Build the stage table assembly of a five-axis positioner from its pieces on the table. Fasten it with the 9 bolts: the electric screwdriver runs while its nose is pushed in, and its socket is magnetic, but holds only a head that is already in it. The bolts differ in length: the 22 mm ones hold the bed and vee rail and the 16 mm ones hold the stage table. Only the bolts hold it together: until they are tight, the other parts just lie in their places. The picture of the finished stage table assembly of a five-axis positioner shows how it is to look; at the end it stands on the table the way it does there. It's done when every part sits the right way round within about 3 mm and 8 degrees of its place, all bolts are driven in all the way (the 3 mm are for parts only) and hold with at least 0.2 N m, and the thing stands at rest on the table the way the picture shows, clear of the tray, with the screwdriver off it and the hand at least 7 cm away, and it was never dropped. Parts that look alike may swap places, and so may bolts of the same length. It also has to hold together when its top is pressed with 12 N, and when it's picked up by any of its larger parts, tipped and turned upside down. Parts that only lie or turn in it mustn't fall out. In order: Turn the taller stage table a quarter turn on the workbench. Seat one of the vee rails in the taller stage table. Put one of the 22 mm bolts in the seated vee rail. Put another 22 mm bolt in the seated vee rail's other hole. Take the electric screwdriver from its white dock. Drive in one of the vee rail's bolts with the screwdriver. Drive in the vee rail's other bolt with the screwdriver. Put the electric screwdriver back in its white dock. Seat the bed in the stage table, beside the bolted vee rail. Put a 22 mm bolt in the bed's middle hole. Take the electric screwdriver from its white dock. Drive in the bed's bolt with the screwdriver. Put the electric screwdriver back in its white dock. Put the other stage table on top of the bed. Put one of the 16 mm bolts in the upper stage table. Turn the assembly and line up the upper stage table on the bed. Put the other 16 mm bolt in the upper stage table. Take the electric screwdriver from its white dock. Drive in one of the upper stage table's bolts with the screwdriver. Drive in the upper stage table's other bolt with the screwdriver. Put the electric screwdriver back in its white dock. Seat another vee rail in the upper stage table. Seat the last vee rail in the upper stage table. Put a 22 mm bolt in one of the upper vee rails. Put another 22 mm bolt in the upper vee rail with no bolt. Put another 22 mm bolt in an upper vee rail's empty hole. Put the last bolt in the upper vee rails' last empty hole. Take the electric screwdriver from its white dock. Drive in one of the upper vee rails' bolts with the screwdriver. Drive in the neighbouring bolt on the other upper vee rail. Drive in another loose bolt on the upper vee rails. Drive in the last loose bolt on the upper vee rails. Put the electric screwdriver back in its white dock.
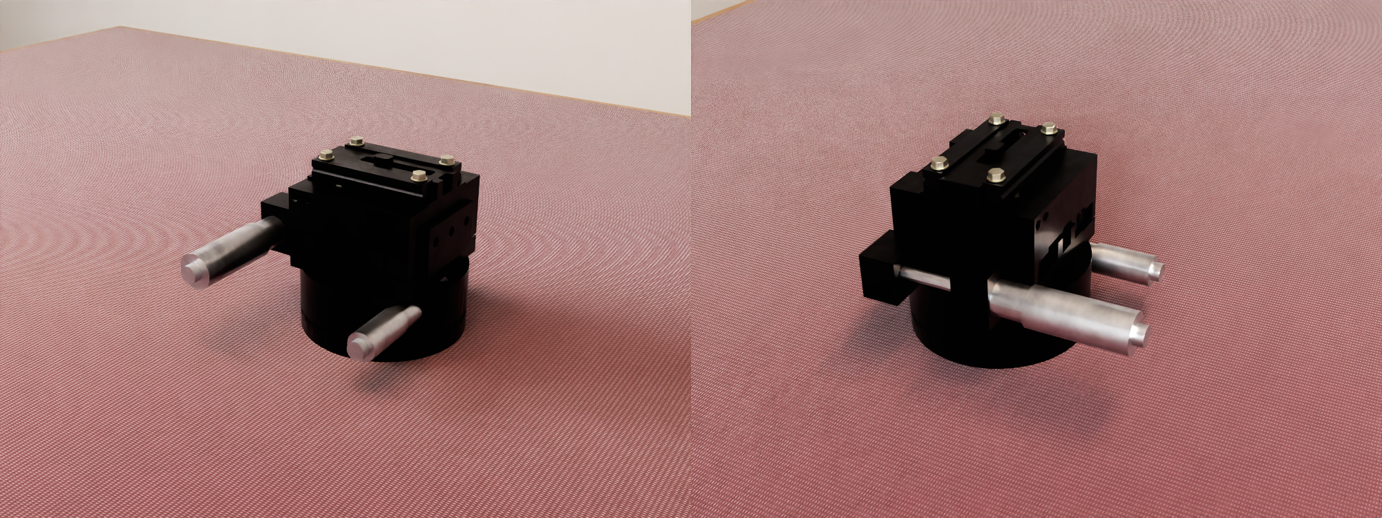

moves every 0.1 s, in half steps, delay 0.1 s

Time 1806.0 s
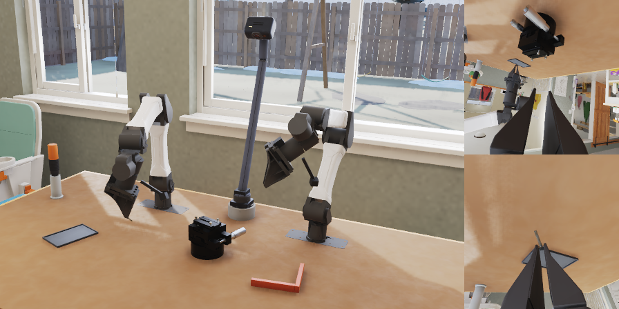C517 R419664620457590502505505400008 L525625596419559500500500400017

R567462471487464531500
R569460473484464530500
R572460476483464528500
R573458480481464527500
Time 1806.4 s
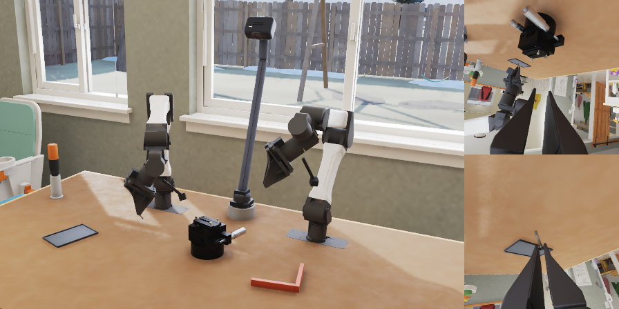C517 R430658615443581486526502403008 L525625596419559500500500400017

R577456485478464525500
R582452488476464524500
R586452488475464522500
R593454488475466520500
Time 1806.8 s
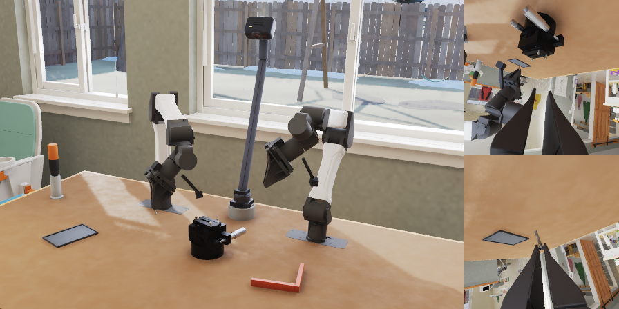C517 R443652612437569465546497411008 L525625596419559500500500400017

R602458484472466519500
R611464481471466515500
R619476478473468514500
R618486481476470511500
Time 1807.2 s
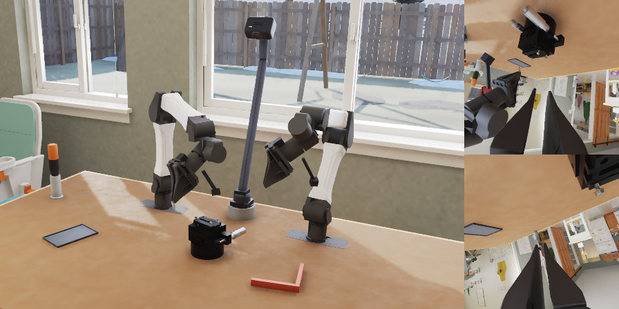C517 R459645610439554442564490424008 L525625596419559500500500400017

R608494484478474509500
R585504491483482505500
R555516496488488502500
R529528498
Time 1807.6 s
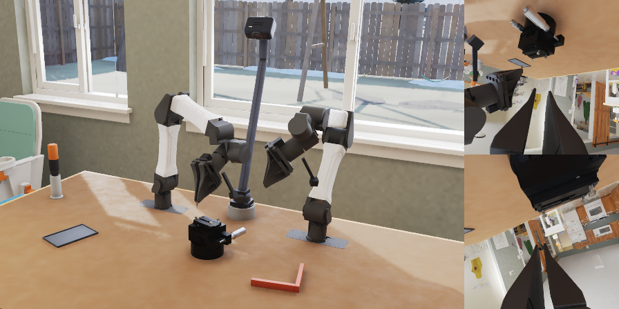C517 R477643607446543427576486436008 L525625596419559500500500400017

R512532498
R504530499
hold
R502508499
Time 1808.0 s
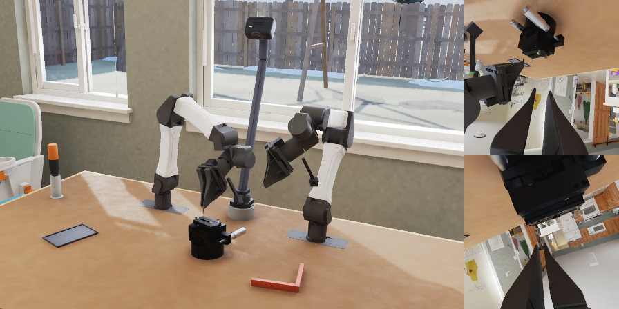C517 R481648607448541425577484438008 L525625596419559500500500400017

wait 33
R500504500
hold
hold
hold
hold
hold
hold
hold
hold
hold
hold
hold
hold
hold
hold
hold
hold
hold
hold
hold
hold
hold
hold
hold
hold
hold
hold
hold
hold
hold
hold
R500506500
R502508499
